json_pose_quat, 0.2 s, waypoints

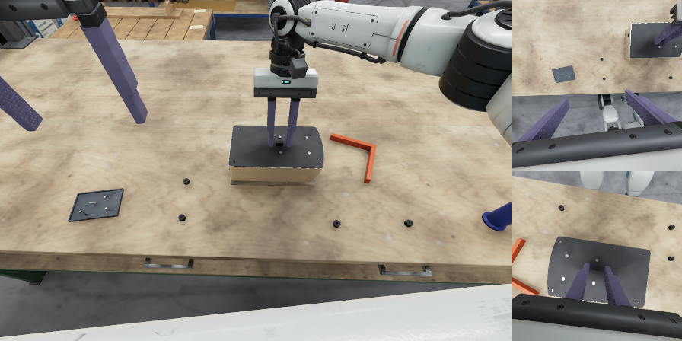R 528 -103 863, -26 3 -97, 12 99 0, 34. L 394 194 1086, 1 -1 -100, 0 -100 1, 128. Base. Head -5 55. Camera 142 -7 1288, 58 -5 -82, -9 -100 0
{"right": {"position": [0.528, -0.103, 0.863], "rotation": [0.130, -0.058, -0.990, -0.007], "gripper": 0.034}, "left": {"position": [0.394, 0.194, 1.086], "rotation": [0.005, 1.000, 0.000, 0.003], "gripper": 0.128}, "base": [0.000, 0.000, 0.000], "head": [-0.091, 0.953]}

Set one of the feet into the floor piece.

{"right": {"position": [0.527, -0.101, 0.877]}, "left": {"position": [0.401, 0.195, 1.072], "rotation": [0.004, 0.999, 0.052, 0.004]}}
